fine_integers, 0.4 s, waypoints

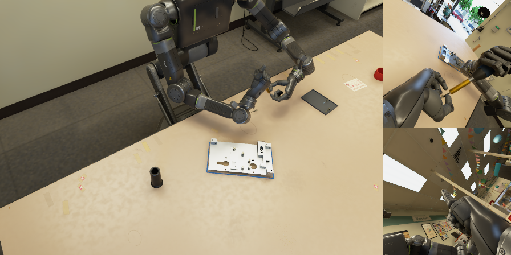R 379 50 262, -78 41 47, 62 56 54, 0, tips 67 94 79, 22 36 73, 5 31 69, -11 27 64, -28 39 74. L 418 121 92, -48 -83 -29, -87 42 25, 5, tips 17 -32 107, 18 -61 108, 6 -43 73, -10 -40 66, -22 -40 58. Base. Camera 1072 -720 1057, -54 35 -77, 54 84 0
37884,4993,26162,1000,-11331,-10262,0,6672,9420,7942,2169,3560,7306,480,3126,6878,-1117,2696,6369,-2752,3927,7388,41845,12075,9176,11606,-15072,5373,489,1743,-3238,10661,1813,-6146,10820,640,-4307,7310,-960,-4046,6555,-2159,-3986,5828,0,0,0

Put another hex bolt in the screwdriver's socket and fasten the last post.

38282,4687,26303,940,-11398,-10264,0,6434,9562,8000,2224,3608,6863,486,3375,6249,-1154,2946,5880,-2756,3931,7097,43064,13152,9077,11882,-15286,5246,485,1748,-3245,10661,1810,-6139,10811,639,-4315,7388,-962,-4064,6564,-2109,-3937,5925,3,0,1
